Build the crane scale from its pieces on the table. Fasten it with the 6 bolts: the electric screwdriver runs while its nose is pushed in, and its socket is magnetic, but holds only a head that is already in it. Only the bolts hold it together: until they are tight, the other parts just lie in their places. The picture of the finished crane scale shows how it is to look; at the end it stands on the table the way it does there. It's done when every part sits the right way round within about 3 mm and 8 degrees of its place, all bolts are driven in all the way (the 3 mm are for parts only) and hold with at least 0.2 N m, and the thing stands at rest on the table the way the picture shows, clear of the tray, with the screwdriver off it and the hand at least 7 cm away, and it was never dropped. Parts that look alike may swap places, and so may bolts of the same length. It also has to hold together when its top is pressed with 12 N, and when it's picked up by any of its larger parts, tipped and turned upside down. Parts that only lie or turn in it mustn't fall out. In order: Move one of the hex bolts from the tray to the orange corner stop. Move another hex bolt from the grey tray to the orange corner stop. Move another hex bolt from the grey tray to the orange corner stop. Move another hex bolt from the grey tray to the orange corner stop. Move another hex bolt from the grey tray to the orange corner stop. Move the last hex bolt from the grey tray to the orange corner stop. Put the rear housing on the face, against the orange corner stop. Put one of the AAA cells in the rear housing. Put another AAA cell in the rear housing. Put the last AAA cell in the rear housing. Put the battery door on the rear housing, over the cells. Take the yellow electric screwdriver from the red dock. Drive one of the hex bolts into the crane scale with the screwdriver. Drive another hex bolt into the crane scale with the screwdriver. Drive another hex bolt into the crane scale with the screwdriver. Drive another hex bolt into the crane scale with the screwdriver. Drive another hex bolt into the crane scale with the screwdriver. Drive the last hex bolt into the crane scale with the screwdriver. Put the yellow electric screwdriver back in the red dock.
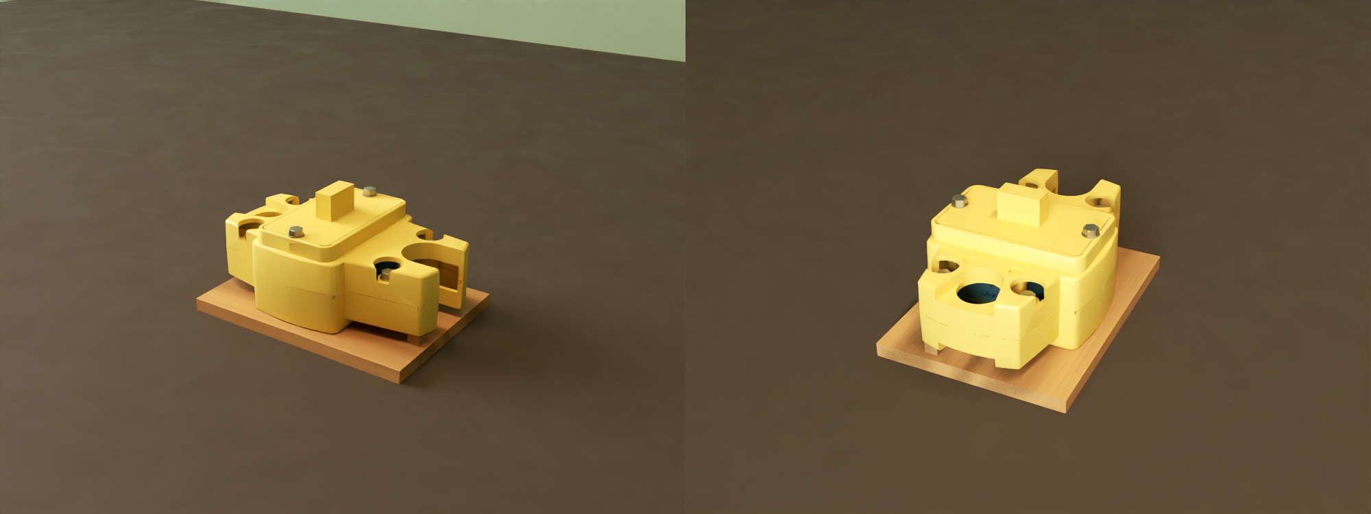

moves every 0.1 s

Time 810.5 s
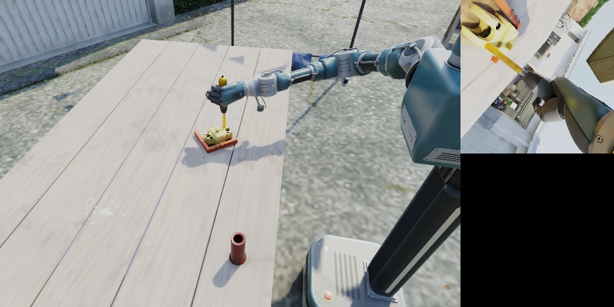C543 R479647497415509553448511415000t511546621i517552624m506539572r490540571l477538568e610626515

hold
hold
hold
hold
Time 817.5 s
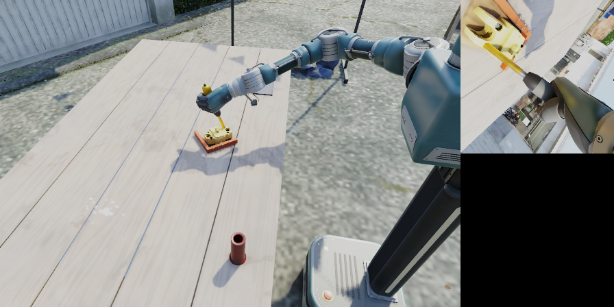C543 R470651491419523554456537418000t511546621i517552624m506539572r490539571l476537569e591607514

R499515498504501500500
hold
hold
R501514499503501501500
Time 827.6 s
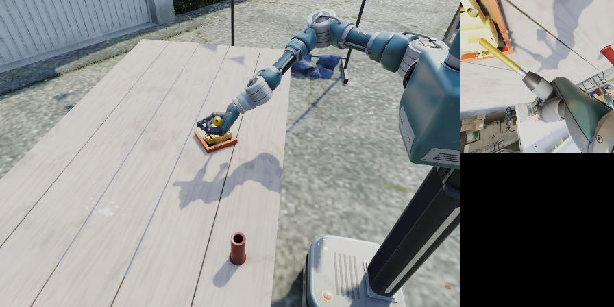C543 R475649450401507508501581441000t511547621i517552624m506539572r490539571l477538569e578591508

R516516472513486498500
R517515474513485498500
R517517475513485498500
R516519477514485499500
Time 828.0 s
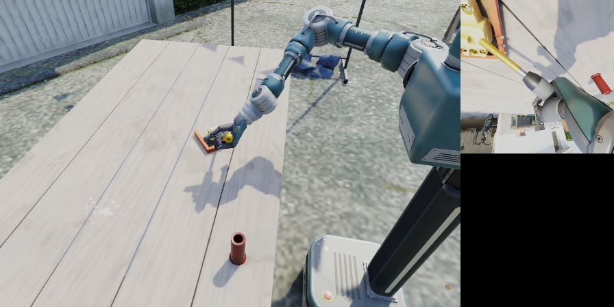C543 R481656439401508489512590458000t511547621i517552624m506539572r490539571l477538569e574588505

R516522478514485499500
R517523480514485498500
R518523483513486498500
R519523485513486498500
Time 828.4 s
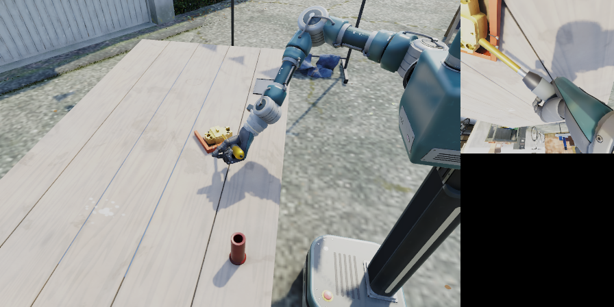C543 R488665431405513471520596479000t511547621i517552624m506539572r490539571l477538569e569586500

R520526487513486498500
R519526487513486499500
R516526489510489499500
R511524492507493499500
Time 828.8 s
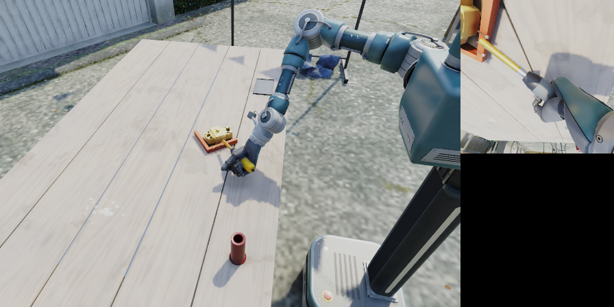C543 R495676426412519457522597497000t511547621i517552624m506539572r490539571l477538569e565587496

R506518495504496499500
R503512498
R502506499501500499500
hold
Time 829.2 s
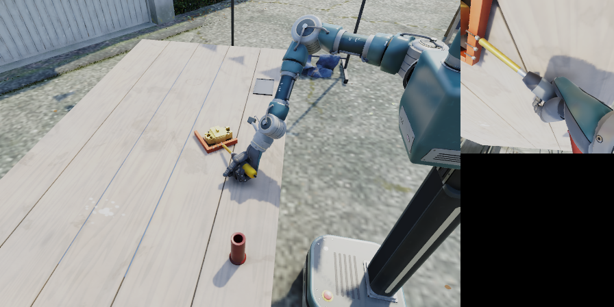C543 R496681426413520456523597500000t511547621i517552624m506539572r490539571l477538569e564591494

hold
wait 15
R500499500
R499500501
R499500501
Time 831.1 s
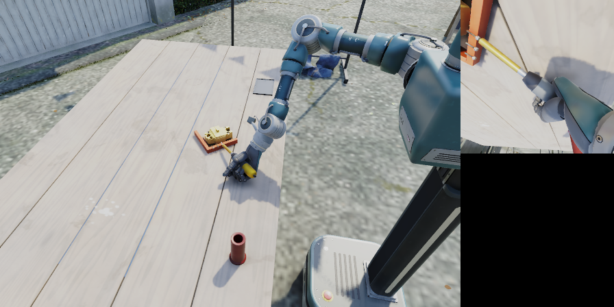C543 R495681426413521456523597500000t511547621i517552624m506539572r490539571l477538569e564590494

R499500501
hold
hold
hold
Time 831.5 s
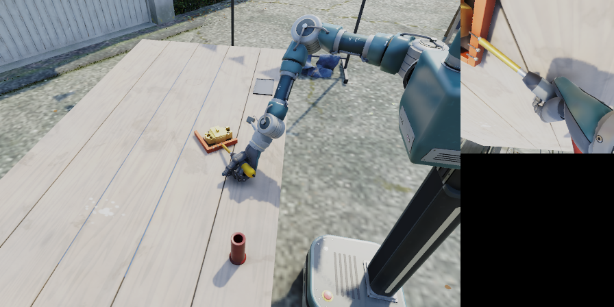C543 R495681426413521456523597500000t511547621i517552624m506539572r490539571l477538569e564590494

R501499500
hold
hold
hold
hold
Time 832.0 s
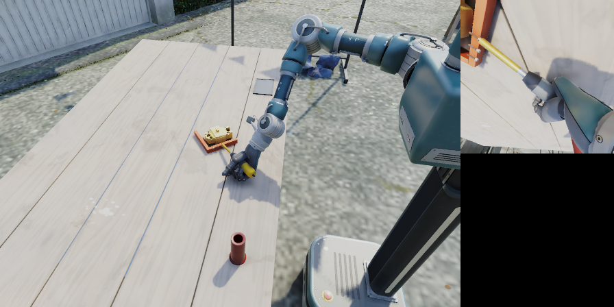C543 R495681427413521456523597500000t511547621i517552624m506539572r490539571l477538569e564590494

R500500500
hold
hold
hold
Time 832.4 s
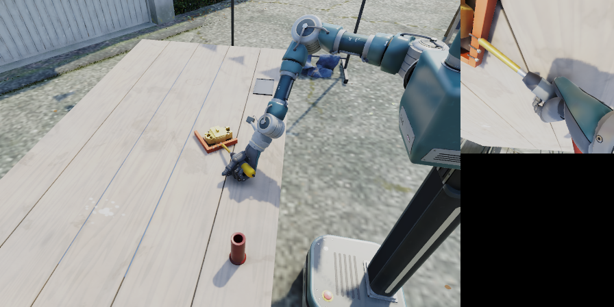C543 R495681427413521456523597500000t511547621i517552624m506539572r490539571l477538569e564591494

hold
hold
hold
hold
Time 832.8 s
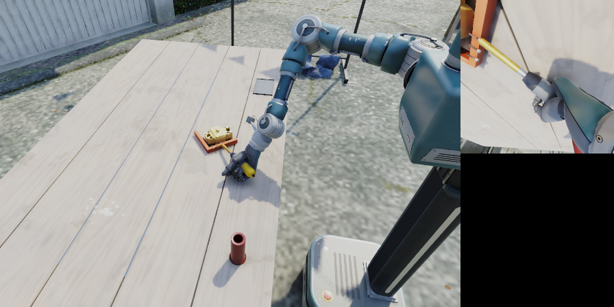C543 R495681427413521456523597500000t511547621i517552624m506539572r490539571l477538569e564590494

hold
hold
R500498498498501505500
R499497498495502511500
R500496499493503515500
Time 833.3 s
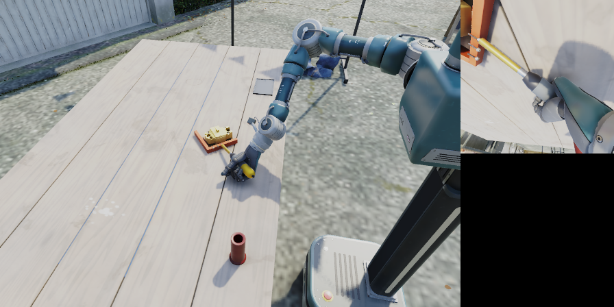C543 R494681426411513457516599497000t511547621i517552624m506539572r490539571l477538569e568597498

R499493500493503517500
R499492500492503517500
R499492501492504516500
R501491502491504516500
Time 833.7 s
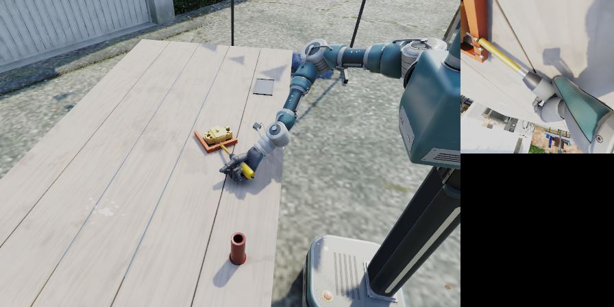C543 R493677427409488461494599486000t511547621i517552624m506539572r490539571l477538569e580616504

R502491502491504516500
R503491502491503516500
R502491501492504517500
R503492501492504517500
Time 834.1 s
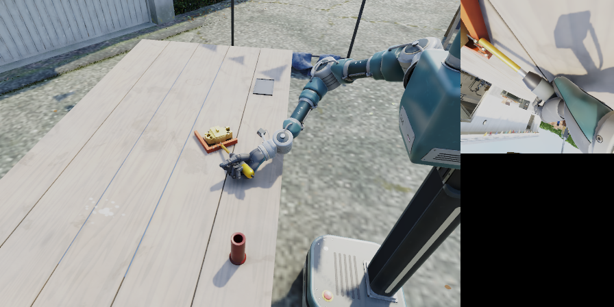C543 R493673429412464469471592474000t511547621i517552624m506539572r490539571l477538569e592633503

R504492501492504516500
R504492503492503516500e515522489
R504493502492503516500
R503495500495502511500
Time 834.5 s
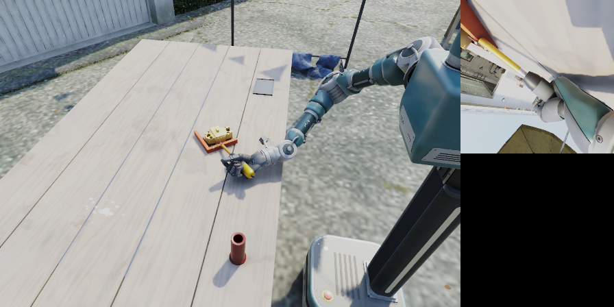C543 R495669431421442479450580466000t511547621i517552624m506539572r490539571l477538569e599643498

R502497499498501505500
R501499499502500498500
R501502498505498493500
R499503498507497488500
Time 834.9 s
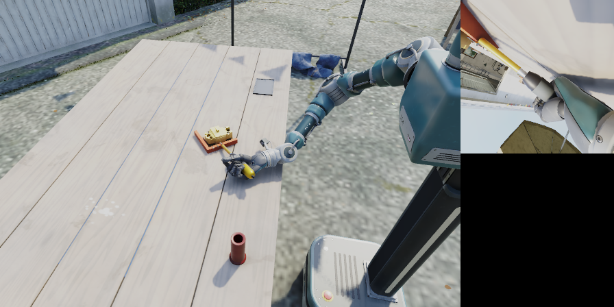C543 R496670430422442479450580467000t510547621i517552624m506539572r490539571l478538569e599643498

R498504497509497484500
R498505496510496483500
R499506496510496483500
R500505498507497486500
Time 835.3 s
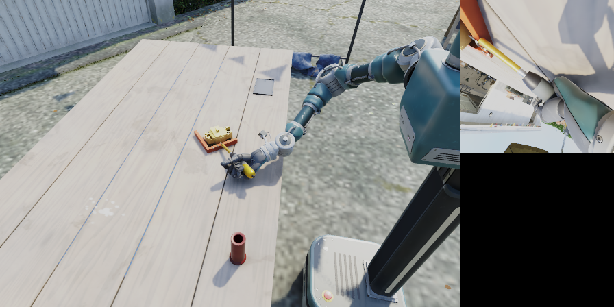C543 R494673429413463469470592475000t510547621i517552624m506539572r490539571l478538569e595635503

R501503498505498491500
R501502496504498493500
R501502495505498492500
R501502494506498489500
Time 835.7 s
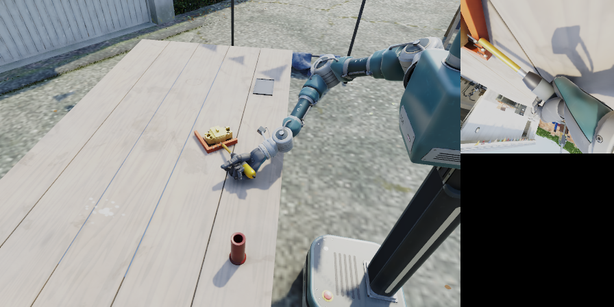C543 R494675428410475464481596480000t510547621i517552624m506539572r490539571l478538569e589627504

R501503494508498487500
R501501493508497487500
R502500494507497488500
R503500495506498491500
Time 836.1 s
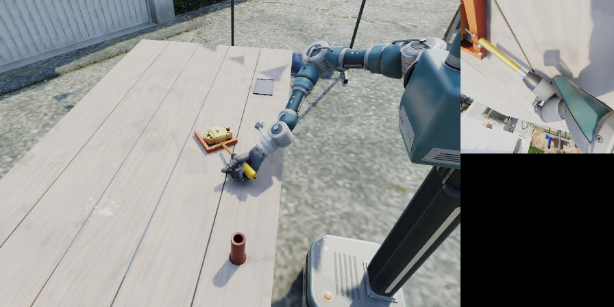C543 R495677426409493460498599489000t510547621i517551624m506539572r490539571l478538569e579615504

R503499496504499493500
hold
R500499499501500498500
hold
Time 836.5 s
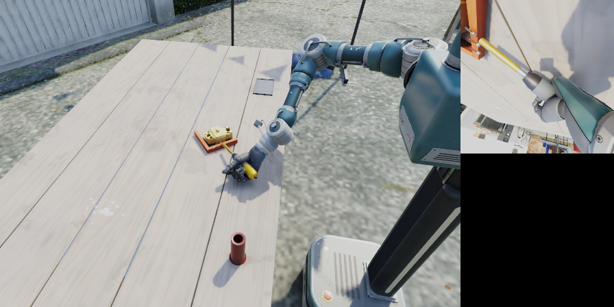C543 R495677425409500459504600492000t510547621i517551624m506539572r490539571l478538569e576610503

hold
hold
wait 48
R500500498501500498500
R499501497502499496500
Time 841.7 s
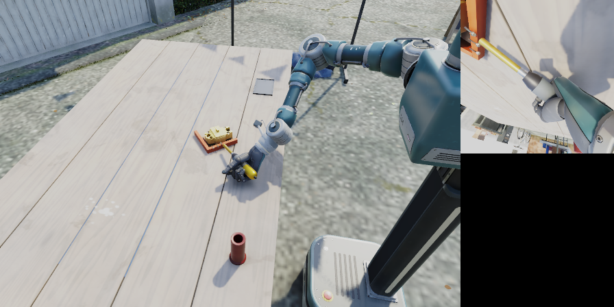C543 R495677425409501459505600493000t510547621i517551624m506539572r490539571l478538569e575609502

R497502496503498493500
R494505496505497489500
R493506495505496487500
R493504496505497488500
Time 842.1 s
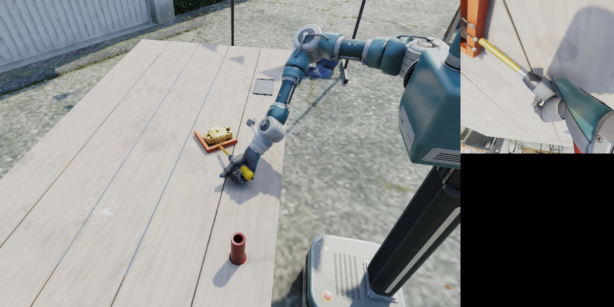C543 R493680423412516455519598498000t510547621i517551624m506539572r490539571l478538569e568600497

R496502497503498492500
hold
R501500499501500498500
hold
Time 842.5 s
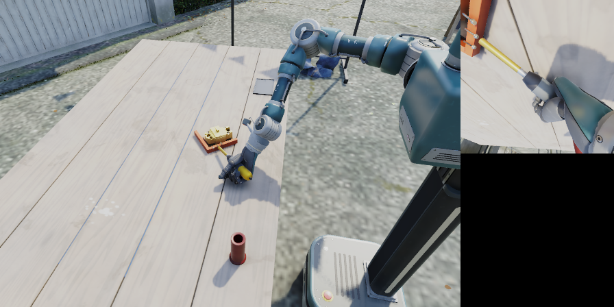C543 R492681423414521454523597500000t510547621i517551624m506539572r490539571l478538569e563593493

hold
hold
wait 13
R501500500
R500500501
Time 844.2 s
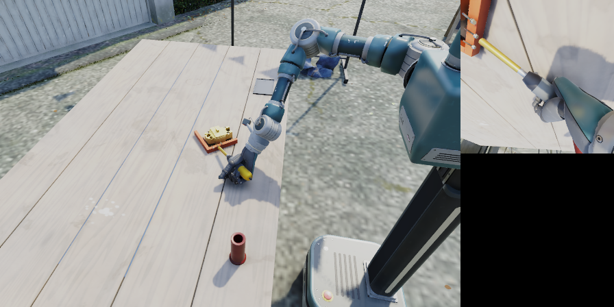C543 R492681423414521454524597500000t510547621i517551624m506539572r490539571l478538569e563593493

R500501502
R500500502
R500499502
hold
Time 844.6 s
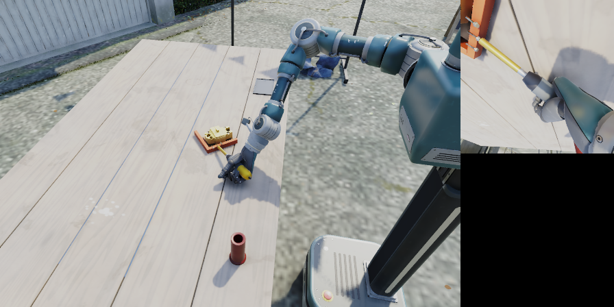C543 R491681424414521454524597500000t510547621i517551624m506539572r490539571l478538569e563593493

R500499500
R500499500
hold
R500499500
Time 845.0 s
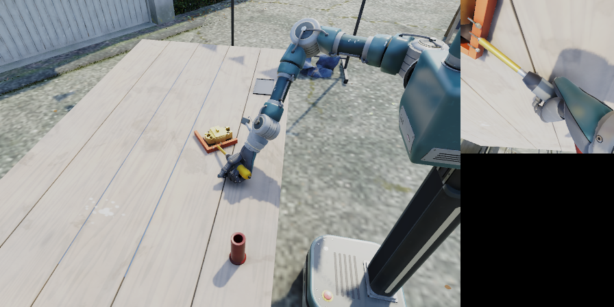C543 R491681424414521454524597500000t510547621i517551624m506539572r490539571l478538569e563593493

hold
hold
hold
R501499500
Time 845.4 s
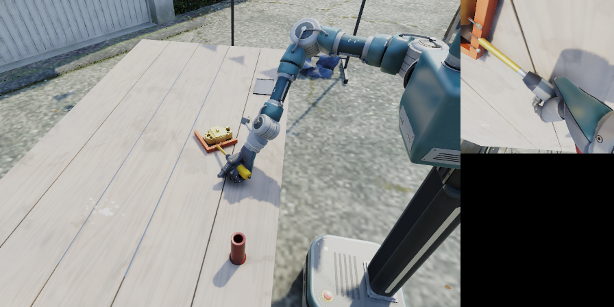C543 R491681425414521454524597500000t510547621i517551624m506539572r490539571l478538569e563593493

hold
hold
R501500500
hold
hold
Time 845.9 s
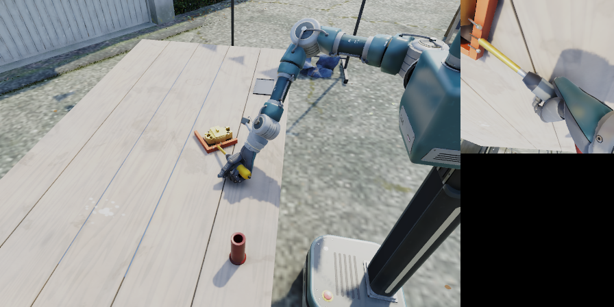C543 R491682425413521455524597501000t510547621i517551624m506539572r490539571l478538569e564593493

hold
hold
hold
hold
hold
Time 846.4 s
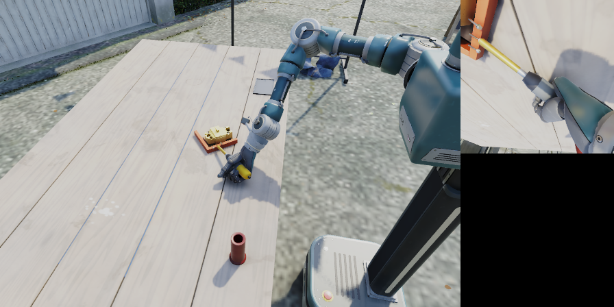C543 R491682425413521455524597501000t510547621i517551624m506539572r490539571l478538569e563593493

hold
hold
hold
hold
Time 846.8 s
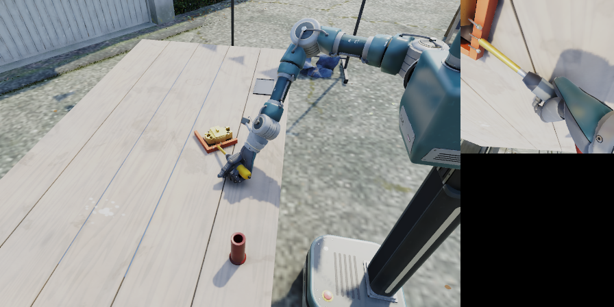C543 R491682425413521455524597501000t510547621i517551624m506539572r490539571l478538569e563593493

hold
hold
hold
hold
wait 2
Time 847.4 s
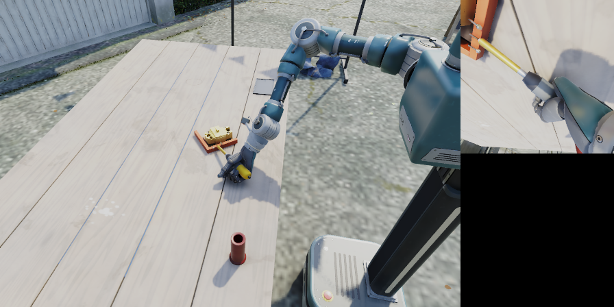C543 R491682425413521455524597501000t510547621i517551624m506539572r490539571l478538569e564593493

hold
hold
hold
R500498499498501504500
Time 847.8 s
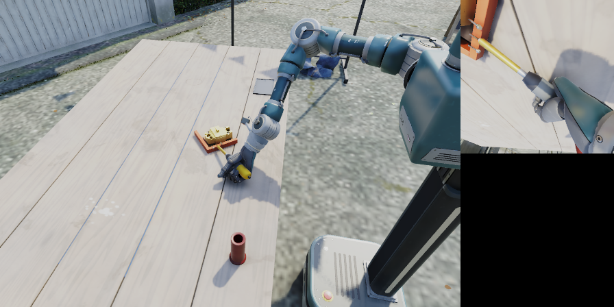C543 R491682425413521455524597501000t510547621i517551624m506539572r490539571l478538569e564593493

R499497498496502511500
R499496499493503515500
R499494499492503517500
R499492499491503517500
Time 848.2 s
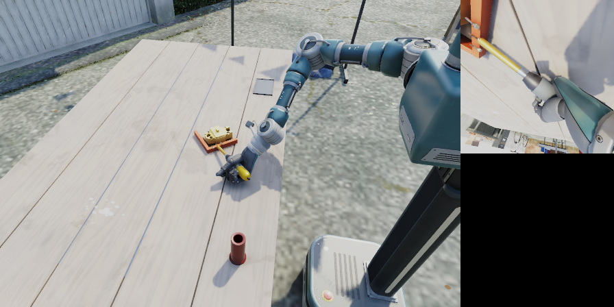C543 R490679425410502457506600492000t510547621i517551624m506539572r490540571l478538569e573610500

R499491500491503516500
R500490501490503516500
R501490501490503516500
R502491501491503516500
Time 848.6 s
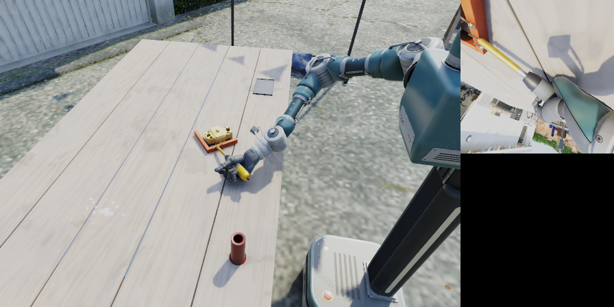C543 R489675425410477463483597480000t510547621i517551624m506539572r490540571l478538569e586629502

R502491502491504516500
R503491502491504516500
R503491502491504517500
R503492503492503516500e535542471
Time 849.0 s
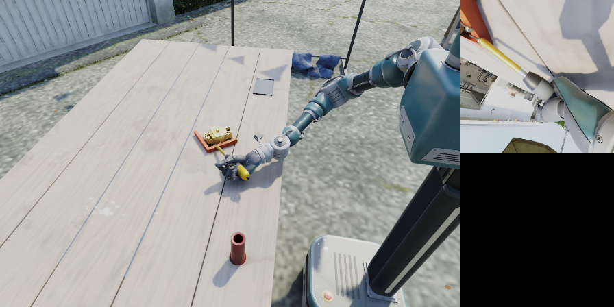C543 R490670427416453472461587470000t510547621i517551624m506539572r490540571l478538569e602648494

R504495504493504514500t509526486
R504494503494503512500
Re502505494
R501497499
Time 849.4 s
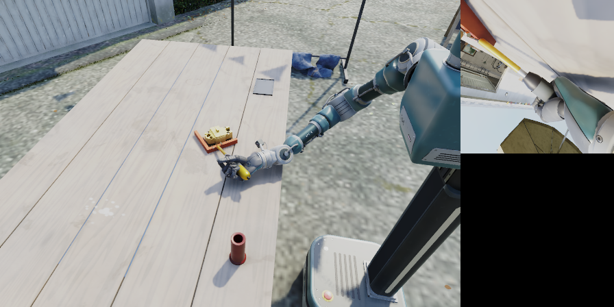C543 R492668428424438479447577465000t510547621i517551624m506539572r490540571l478538569e608656488

hold
hold
hold
hold
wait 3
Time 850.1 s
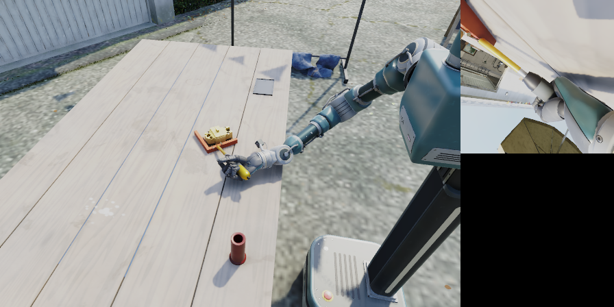C543 R492668428424438480447577465000t510547621i517551624m506539572r490540571l478538569e608656488

R500499499500500500500
hold
hold
R501499499
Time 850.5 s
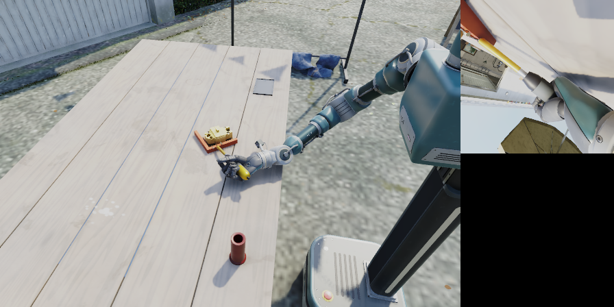C543 R492668428424438480447577464000t510547621i517551624m506539572r490540571l478538569e608656488

hold
hold
hold
hold
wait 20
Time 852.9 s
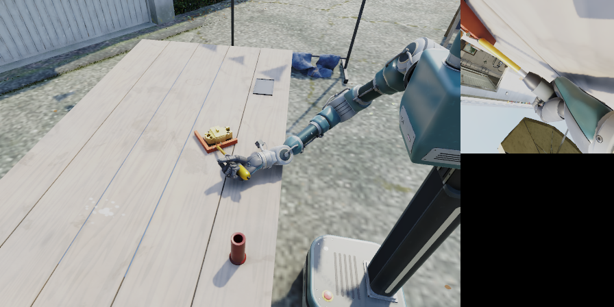C543 R492668428424438480447577464000t510547621i517551624m506539572r490540571l478538569e608656488

hold
hold
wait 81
R500499500
R499501500502500497500
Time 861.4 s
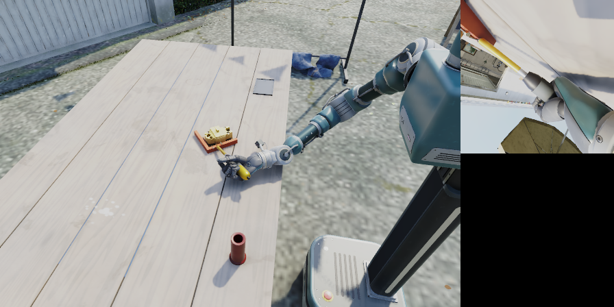C543 R492668428424438480447577464000t510547621i517551624m506539572r490540571l478538569e608656488

R499502499504499493500e505501500
R499502498506497490500e500495507
R499501496506496488500
R498502496507496487500
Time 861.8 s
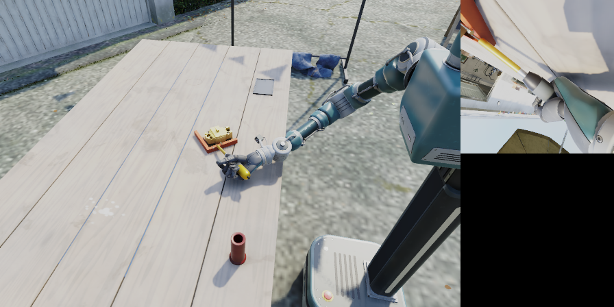C543 R491670427417451473459586469000t510547621i517551624m506539572r490540571l478538569e607654490

R498504496508497486500
R499506497508497486500
R500507496508497485500
R501507496508497485500
